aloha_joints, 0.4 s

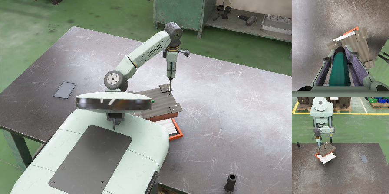R joints -40 112 69 72 73 116 35, 765 2 343, 0 0 -100, -97 -25 1, 27. Torso joints 618. Base. Camera -529 -409 1448, 67 29 -69, 39 -92 -1
[-0.694, 1.960, 1.205, 1.262, 1.276, 2.017, 0.610, 0.22, 0.618, 0.000, 0.000, 0.000]

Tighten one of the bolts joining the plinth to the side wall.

[-0.688, 1.966, 1.208, 1.249, 1.276, 2.022, 1.491, 0.00, 0.617, 0.000, 0.000, 0.000]
